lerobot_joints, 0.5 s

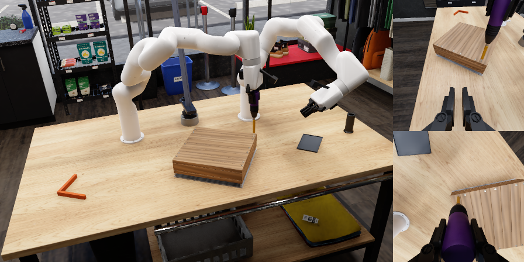R joints 42 33 24 64 -15 81 20, 414 206 294, 6 6 -100, 70 -72 0, 36. L joints -58 27 34 97 34 93 -127, 532 400 241, -8 -84 -54, -100 9 0, 11. Camera 1753 -376 946, -85 20 -49, 26 96 -6
{"right_j1.pos": 41.9, "right_j2.pos": 33.2, "right_j3.pos": 24.0, "right_j4.pos": 64.1, "right_j5.pos": -14.7, "right_j6.pos": 80.6, "right_j7.pos": 19.7, "right_grip.pos": 41, "left_j1.pos": -57.6, "left_j2.pos": 26.7, "left_j3.pos": 33.6, "left_j4.pos": 96.8, "left_j5.pos": 34.1, "left_j6.pos": 92.6, "left_j7.pos": -126.6, "left_grip.pos": 12}

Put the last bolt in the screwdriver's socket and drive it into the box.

{"right_j1.pos": 41.3, "right_j2.pos": 32.6, "right_j3.pos": 24.0, "right_j4.pos": 67.3, "right_j5.pos": -14.6, "right_j6.pos": 78.0, "right_j7.pos": 19.9, "right_grip.pos": 0, "left_j1.pos": -57.6, "left_j2.pos": 26.7, "left_j3.pos": 33.6, "left_j4.pos": 96.7, "left_j5.pos": 34.0, "left_j6.pos": 92.6, "left_j7.pos": -126.6, "left_grip.pos": 12}
